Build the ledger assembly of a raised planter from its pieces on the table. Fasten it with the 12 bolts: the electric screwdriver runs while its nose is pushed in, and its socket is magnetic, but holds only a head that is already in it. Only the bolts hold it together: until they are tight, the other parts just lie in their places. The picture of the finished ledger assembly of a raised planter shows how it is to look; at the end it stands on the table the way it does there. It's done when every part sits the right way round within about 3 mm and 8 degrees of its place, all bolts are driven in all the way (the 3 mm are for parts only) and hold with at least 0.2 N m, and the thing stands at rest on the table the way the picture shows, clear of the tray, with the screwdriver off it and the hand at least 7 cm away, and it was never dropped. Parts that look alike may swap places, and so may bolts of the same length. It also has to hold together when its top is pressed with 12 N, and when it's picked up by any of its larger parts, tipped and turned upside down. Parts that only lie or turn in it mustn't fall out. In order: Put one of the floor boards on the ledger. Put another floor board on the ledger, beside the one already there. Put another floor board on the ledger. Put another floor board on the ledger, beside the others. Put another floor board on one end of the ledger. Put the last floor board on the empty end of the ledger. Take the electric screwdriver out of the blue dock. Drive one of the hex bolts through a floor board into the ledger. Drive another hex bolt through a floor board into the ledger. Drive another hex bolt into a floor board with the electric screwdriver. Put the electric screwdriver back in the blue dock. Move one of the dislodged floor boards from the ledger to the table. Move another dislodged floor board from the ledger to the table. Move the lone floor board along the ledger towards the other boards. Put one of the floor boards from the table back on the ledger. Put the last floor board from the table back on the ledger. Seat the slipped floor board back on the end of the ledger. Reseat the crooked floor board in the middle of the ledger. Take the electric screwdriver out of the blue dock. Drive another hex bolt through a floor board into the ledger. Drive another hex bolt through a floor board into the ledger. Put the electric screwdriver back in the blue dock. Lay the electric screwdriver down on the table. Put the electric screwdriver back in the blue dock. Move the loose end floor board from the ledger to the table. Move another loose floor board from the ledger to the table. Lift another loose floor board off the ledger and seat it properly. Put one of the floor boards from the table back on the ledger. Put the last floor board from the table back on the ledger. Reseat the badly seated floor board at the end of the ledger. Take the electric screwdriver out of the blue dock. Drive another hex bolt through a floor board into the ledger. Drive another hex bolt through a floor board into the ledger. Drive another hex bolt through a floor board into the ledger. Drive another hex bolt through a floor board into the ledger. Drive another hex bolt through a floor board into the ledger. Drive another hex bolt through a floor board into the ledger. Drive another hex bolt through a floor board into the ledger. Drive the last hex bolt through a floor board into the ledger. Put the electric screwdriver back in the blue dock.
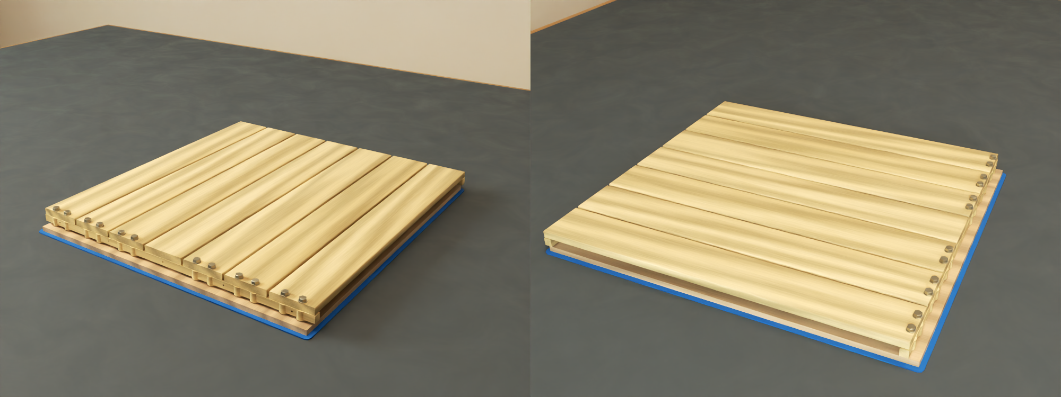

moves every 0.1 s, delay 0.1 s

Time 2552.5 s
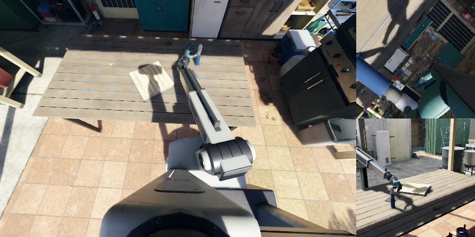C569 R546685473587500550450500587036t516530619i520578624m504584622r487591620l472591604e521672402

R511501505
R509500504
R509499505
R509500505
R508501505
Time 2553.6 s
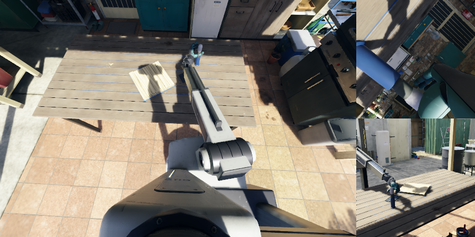C569 R552685477587500550450500587063t515508622i521586623m504587623r488589620l472588605e526673405

Ri500493500m500495500r500496500l500501500
Rt500501500i500493500m500495500r500496500
Rt500502500i500494500m500495500r500496500
Rt500503500i500495500m500495500r500496500l501497501
Rt500504500i500495500m500495500r500496500l501496501
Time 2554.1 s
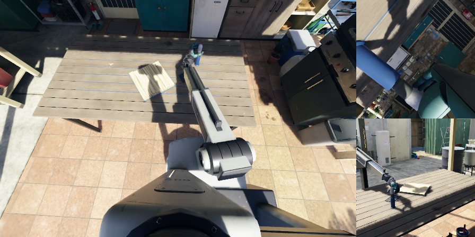C569 R552685477587500550450500587051t515512622i521576623m504580623r488583620l472588605e526673405

Rt500504500m500495500r500495500l500496501
Rt500504500i500496500m500495500r500495500l500496501
Rt500503500i500497500m500495500r500495500l500499500
Rt500503500i500496500m500495500r500494500l500499500
Rt500503500i500501500m500495500r500494500l500499500
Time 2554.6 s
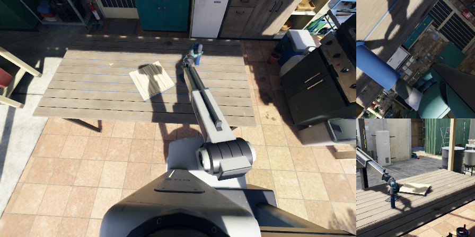C569 R552686477587500550450500587040t515517622i521571623m504572623r488576620l472583606e526673405

Rt500504500m500495500r500494500l500501500
Rt500505500m500495500r500494500
Rt500506500m500501500r500494500l500501500
Rt500506500r500494500l500498501
Rt501510497i500495499m500495498r500497500l500495501
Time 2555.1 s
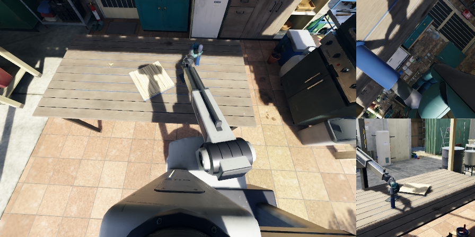C569 R552685477587500550450500587033t515522623i521572623m504569623r488567620l472583606e526673405

Rt502526490i500486497m500490497r500494498l500492502
Rt505540481i500478495m500486496r500495498l500490501
Rt505542479i499480494m500486495r501493498l500489501
Ri499480494m501486495r501492498l500490500
Rm501485495
